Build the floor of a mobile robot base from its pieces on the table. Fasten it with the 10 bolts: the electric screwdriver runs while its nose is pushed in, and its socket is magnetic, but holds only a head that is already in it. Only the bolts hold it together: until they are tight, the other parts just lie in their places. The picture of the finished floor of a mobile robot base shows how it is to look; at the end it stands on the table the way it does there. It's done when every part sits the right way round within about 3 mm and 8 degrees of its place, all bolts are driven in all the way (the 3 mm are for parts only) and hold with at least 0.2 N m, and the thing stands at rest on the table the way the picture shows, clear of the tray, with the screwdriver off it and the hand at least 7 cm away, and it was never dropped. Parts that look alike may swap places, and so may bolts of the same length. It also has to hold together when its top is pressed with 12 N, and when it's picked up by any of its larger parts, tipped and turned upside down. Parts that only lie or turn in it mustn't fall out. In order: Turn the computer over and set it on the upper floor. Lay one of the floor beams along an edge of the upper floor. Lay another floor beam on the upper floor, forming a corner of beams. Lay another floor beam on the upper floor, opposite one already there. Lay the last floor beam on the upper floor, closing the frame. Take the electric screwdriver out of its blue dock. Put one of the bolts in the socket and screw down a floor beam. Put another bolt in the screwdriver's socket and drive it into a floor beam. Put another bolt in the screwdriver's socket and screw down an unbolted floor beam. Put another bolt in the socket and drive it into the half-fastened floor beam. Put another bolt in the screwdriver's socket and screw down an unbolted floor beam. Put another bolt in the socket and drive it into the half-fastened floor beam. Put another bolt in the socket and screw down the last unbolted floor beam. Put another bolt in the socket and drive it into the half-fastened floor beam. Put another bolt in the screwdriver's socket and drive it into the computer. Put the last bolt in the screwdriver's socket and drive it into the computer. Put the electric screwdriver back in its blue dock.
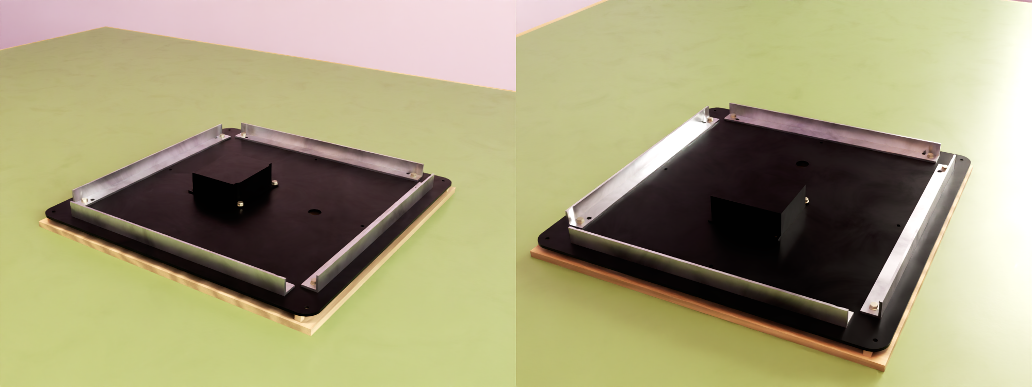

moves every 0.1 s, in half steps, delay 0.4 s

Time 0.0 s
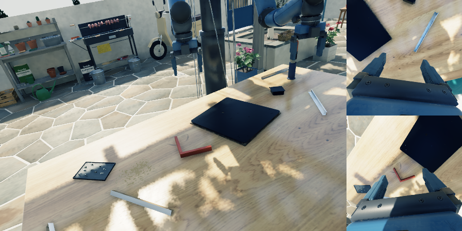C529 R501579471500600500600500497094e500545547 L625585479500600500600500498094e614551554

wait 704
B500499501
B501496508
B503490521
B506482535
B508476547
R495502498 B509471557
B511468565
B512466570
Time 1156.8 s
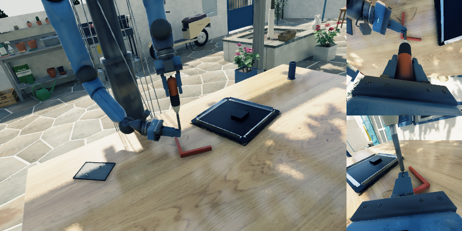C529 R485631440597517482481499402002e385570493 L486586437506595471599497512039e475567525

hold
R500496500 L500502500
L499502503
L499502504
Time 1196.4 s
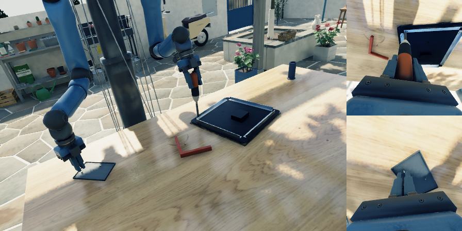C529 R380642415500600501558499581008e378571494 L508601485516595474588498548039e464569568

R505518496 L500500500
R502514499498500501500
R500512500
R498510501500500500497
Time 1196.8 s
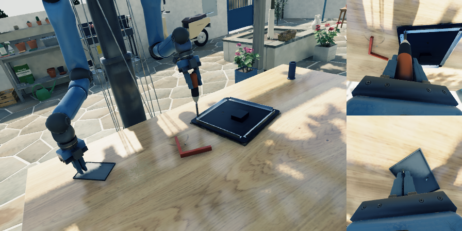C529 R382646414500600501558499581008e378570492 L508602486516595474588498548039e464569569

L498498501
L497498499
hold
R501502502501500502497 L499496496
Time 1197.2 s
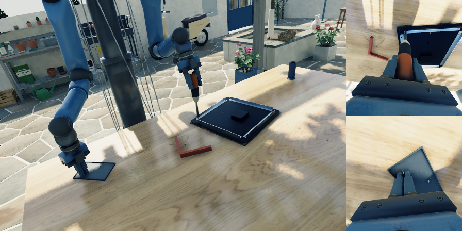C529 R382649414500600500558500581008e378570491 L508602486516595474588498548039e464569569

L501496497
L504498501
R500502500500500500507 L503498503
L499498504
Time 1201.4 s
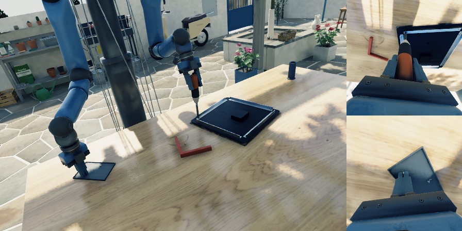C529 R382649414499600500558500581002e378570491 L508603486516595474588498548039e463569569

R570474517504528464500
R593486522506538453500
R604490524511542449500 L500504500503500501500
R606488523519546446500
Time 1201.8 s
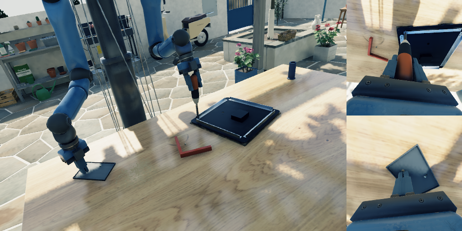C529 R387643415507600501563495577002e378570493 L508604486516595474588498548039e463569570

R606488523526548448500
R605486526531548451500 L500504500
R601484527536548453500
R597484527543546455500
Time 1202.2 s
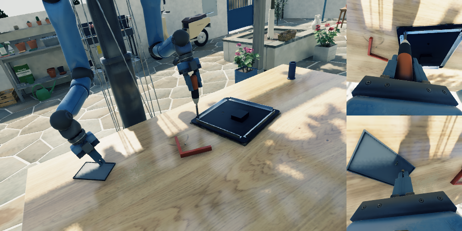C529 R408641420543590501577463552002e378571497 L508604486516595474588498548039e463569570

R592486526546544458500
R587486524550544463500 L501506502
R585488523555542465500
R582490521556540467500 L501506502
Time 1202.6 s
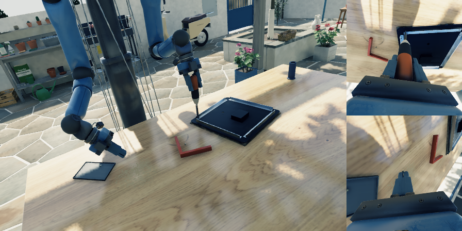C529 R431638426572569503569428509002e378571499 L508604486516595474588498548039e463569570

R580488522557540471500 L500506500
R578488523560538472500 L500508500
R577490519563536475500 L498508501
R576492515564534477500
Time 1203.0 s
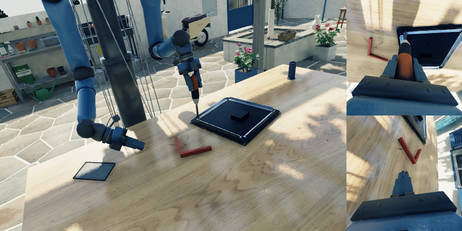C529 R450635431588547500543420459002e378571499 L508605486516595474588498548039e463569570

R573494514565534479500
R571494515565534481500
R563494515562530482500
R554494514554524485500
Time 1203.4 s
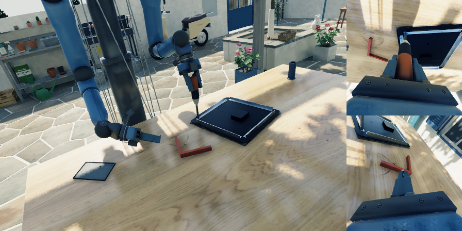C529 R465633435594533494516440422002e378571499 L508605486516595474588498548039e463569570

R542496510539518490500
R527498505523512494500
R511500502511506496500
hold
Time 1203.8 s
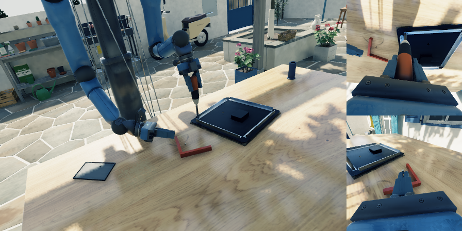C529 R481631439596524484487487402002e381571497 L508605486516595474588498548039e463569570

hold
hold
hold
hold
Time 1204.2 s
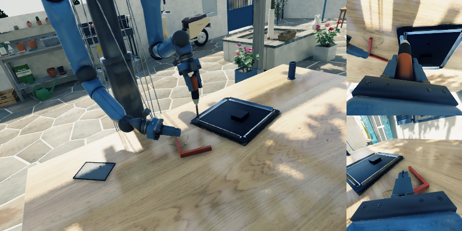C529 R485631440596523481481499402002e382571496 L508605486516595474588498548039e463569570

hold
hold
hold
hold
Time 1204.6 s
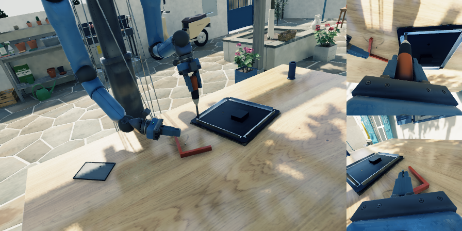C529 R485631440596523481481499402002e382571496 L508605486516595474588498548038e463569570

hold
hold
hold
hold
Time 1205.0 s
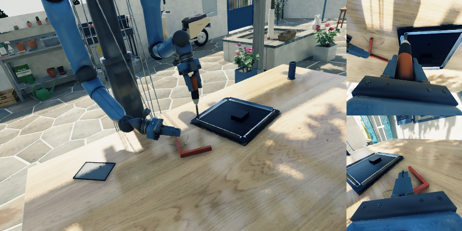C529 R484631440596523481481499402002e382571496 L508605486516595474588499548038e463569570

hold
hold
hold
hold
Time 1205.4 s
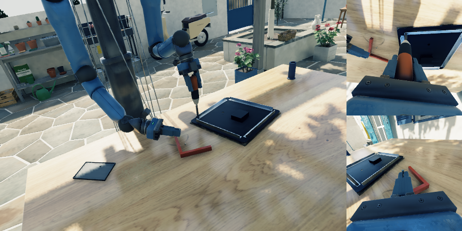C529 R485631440596523482481499402002e382571496 L508605486516595474588499548038e463569570

hold
hold
hold
hold
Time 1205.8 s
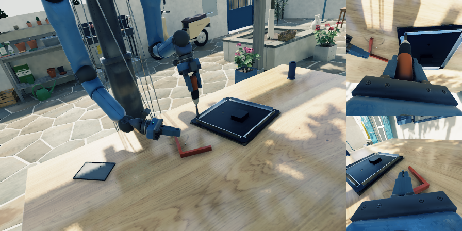C529 R485631440596523482481499402002e382571496 L508605486516595474588499548038e463569570

hold
hold
hold
hold
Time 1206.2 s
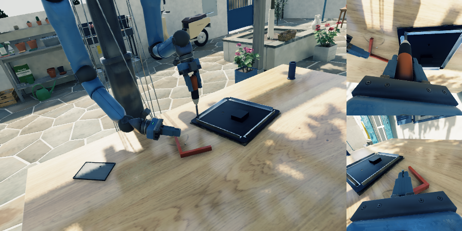C529 R485631440596523482481499402002e382571496 L508605486515595474588499548038e463569570

hold
hold
L503504501
L501500502
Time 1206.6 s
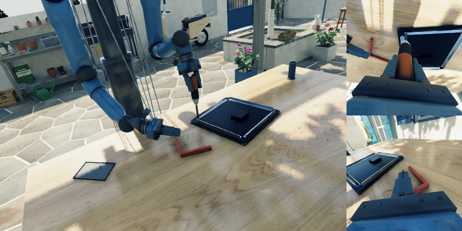C529 R484631440596523482481499402002e382571496 L507605486515595474588499548038e463569570

L501496502
L503496501
L502496499
hold
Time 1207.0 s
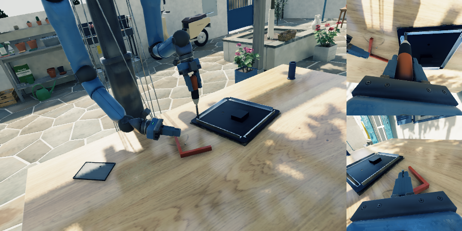C529 R485631440596523482481499402002e382571496 L507605486516595474588499548038e463569570

L500498500
L498502501
L498506501
L500510500
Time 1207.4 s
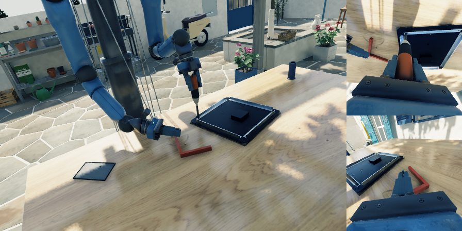C529 R485631440596523482481499402002e382571496 L508604486516595475588498548038e463569570

L500512500
R502500499
hold
hold
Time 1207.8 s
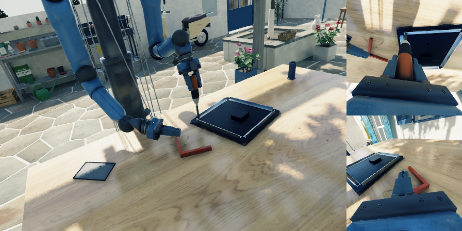C529 R484631440596523482481499402002e382571496 L508605486516595475588498548038e463569570

hold
hold
L503506501
hold
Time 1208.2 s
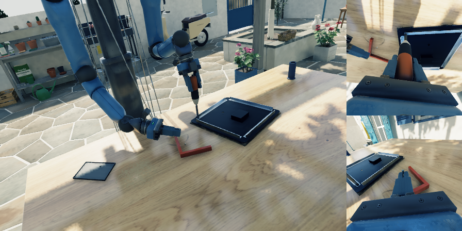C529 R485631440596523482481499402002e382571496 L507605486515595474588499548038e463569570

hold
hold
hold
L503506501
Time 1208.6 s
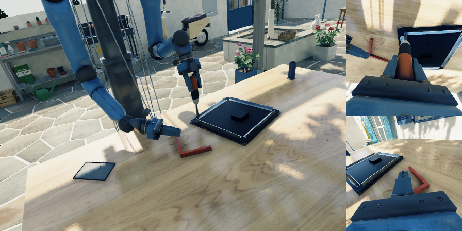C529 R485631440596523482481499402002e382571496 L507605486515595474588499548038e463569570

hold
hold
hold
hold
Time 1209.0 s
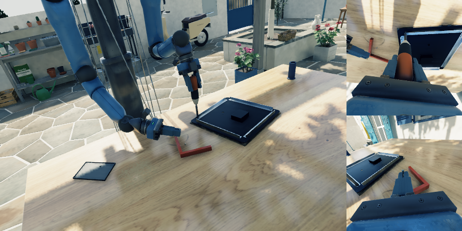C529 R485631440596523482481499402002e382571496 L507605486516595475588498548038e463569570

hold
hold
hold
hold
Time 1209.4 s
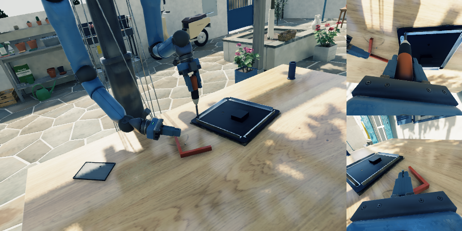C529 R485631440596523482481499402002e382571496 L507605486515595474588499548038e463569570

hold
hold
hold
L503504501
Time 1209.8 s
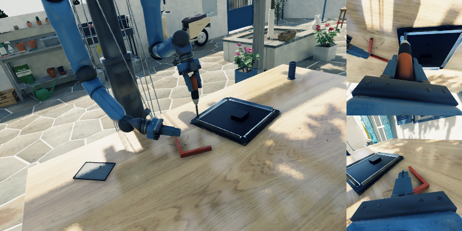C529 R485631440596523482481499402002e382571496 L507605486515595474588498548038e463569570

L501498502
L502496499
L502496499
hold
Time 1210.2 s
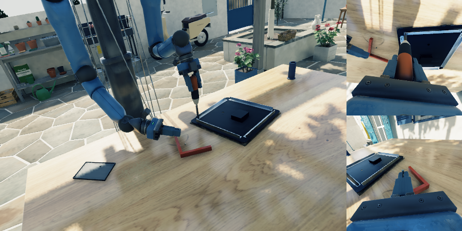C529 R485631440596523482481499402002e382571496 L507605486516595474588498548038e463569570

L500498500
hold
L500502500
L500506500
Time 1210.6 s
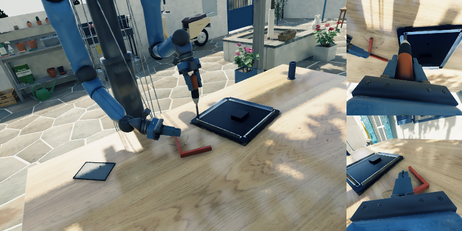C529 R485631440596523482481499402002e382571496 L508604486516595475588498548038e463569570

L500512500
L500512500
hold
hold
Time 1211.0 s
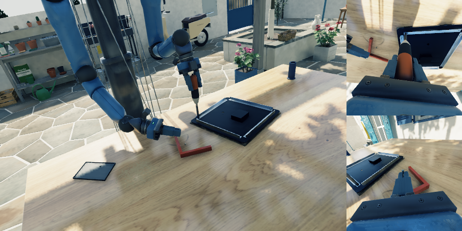C529 R485631440596523482481499402002e382571496 L508604486516595475588498548038e463569570

hold
hold
hold
hold
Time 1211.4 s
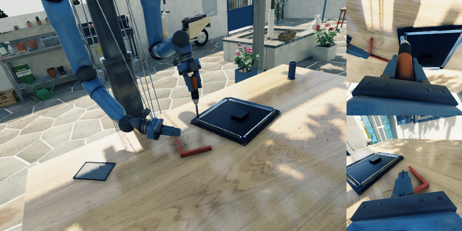C529 R485631440596523481481499402002e382571496 L507605486515595475588499548038e463569570

hold
hold
hold
hold
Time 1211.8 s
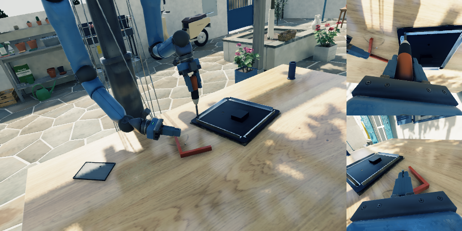C529 R485631440596523482481499402002e382571496 L507605486515596474588499548038e463569570

hold
L504508501
L503506501
hold
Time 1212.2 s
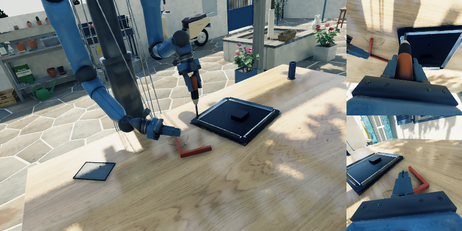C529 R485631440596523481481499402002e382571496 L507605486515596474588499548038e463569570

hold
hold
hold
hold
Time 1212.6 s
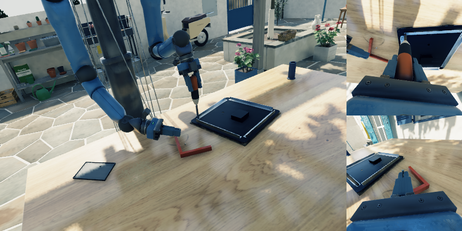C529 R485631440596523482481499402002e382571496 L508605486515595475588498548038e463569570

hold
hold
hold
hold
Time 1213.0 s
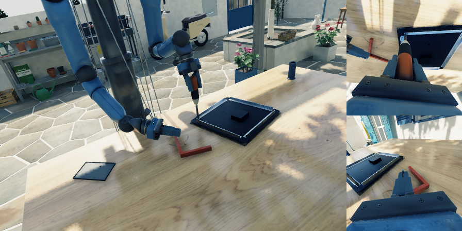C529 R485631440596523482481499402002e382571496 L507605486515595475588499548038e463569570

L503502501
L503496501
L502494499
L502494499
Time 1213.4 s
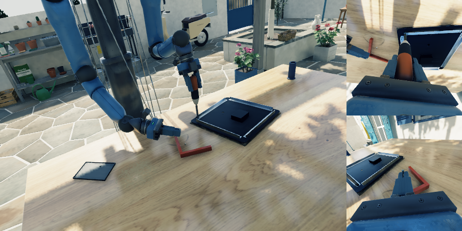C529 R485631440596523482481499402002e382571496 L507605486515596475588498548038e463569570

hold
hold
L500500500
L500504500
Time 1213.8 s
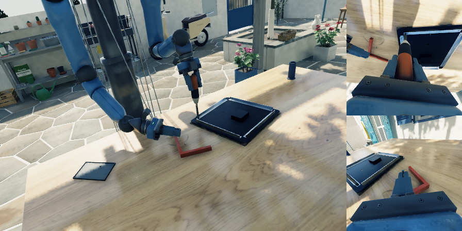C529 R485631440596523482481499402002e382571496 L508604486516595475588498548038e463569570

L500508500
L500512500
hold
hold
hold
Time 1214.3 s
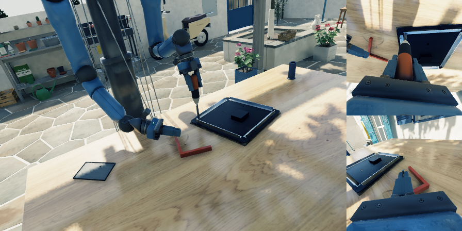C529 R485631440596523482481499402002e382571496 L508604486516595475588498548038e463569569

hold
hold
hold
hold
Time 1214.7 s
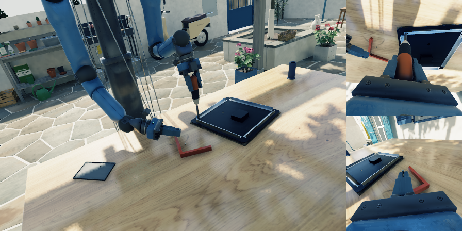C529 R485631440596523481481499402002e382571496 L508605486516595474588498548038e463569570

hold
hold
hold
hold
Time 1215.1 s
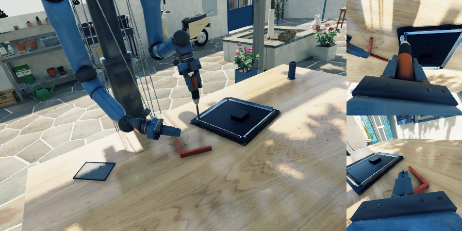C529 R485631440596523482481499402002e382571496 L508605486516595474588499548038e463569570

hold
hold
hold
hold
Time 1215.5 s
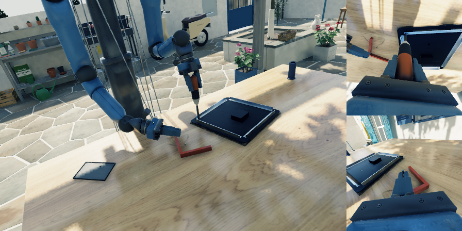C529 R485631440596523482481499402002e382571496 L508605486515595474588499548038e463569570

hold
hold
hold
hold
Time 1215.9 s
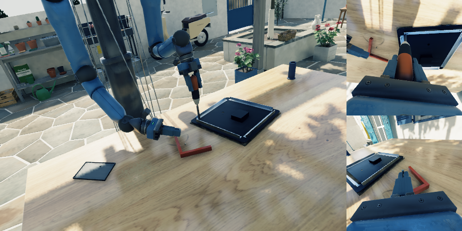C529 R485631440596523482481499402002e382571496 L508605486516595474588498548038e463569570

hold
hold
hold
L503504501
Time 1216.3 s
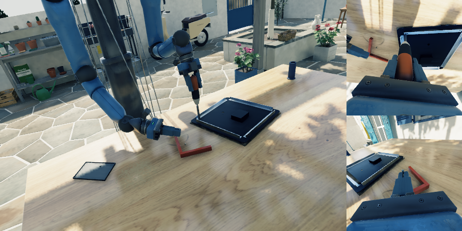C529 R485631440596523482481499402002e382571496 L508605486516595474588498548038e463569570

L503500501
L500496500
L500494500
L500496500
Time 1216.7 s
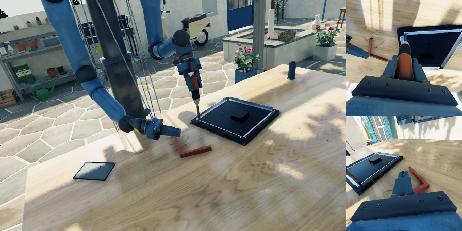C529 R485631440596523482481499402002e382571496 L508605486516595474588498548038e463569569

hold
hold
L498500501
L498506501
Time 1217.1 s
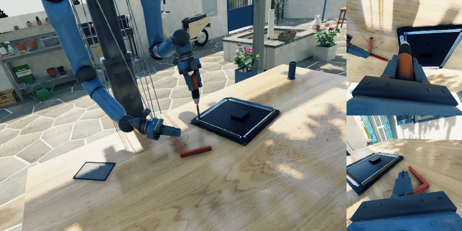C529 R485631440596523482481499402002e382571496 L508604486516595475588498548038e464569569

L499510503
L501510502
hold
hold
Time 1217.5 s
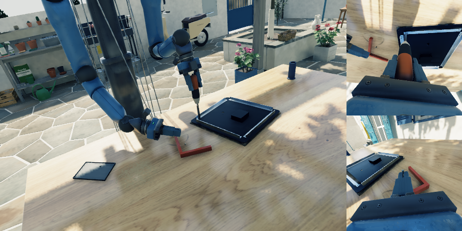C529 R485631440596523482481499402002e382571496 L508604486516595475588498548038e463569569

hold
hold
hold
hold
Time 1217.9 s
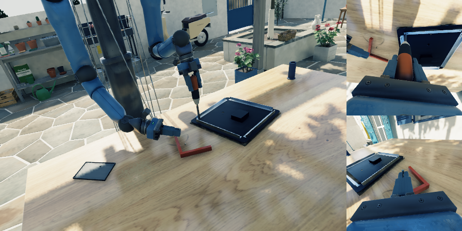C529 R485631440596523481481499402002e382571496 L508605486516595474588498548038e463569570

hold
hold
hold
hold
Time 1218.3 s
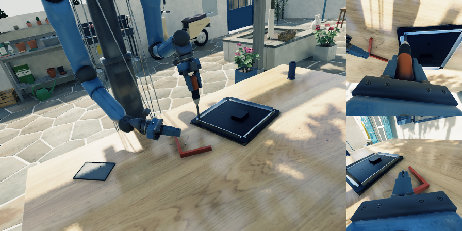C529 R485631440596523482481499402002e382571496 L508605486516595474588498548038e463569570

hold
hold
hold
hold
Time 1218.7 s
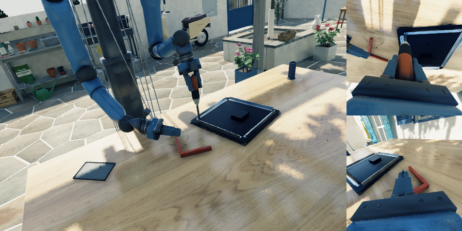C529 R485631440596523482481499402002e382571496 L508605486516595474588498548038e463569570

hold
hold
hold
hold
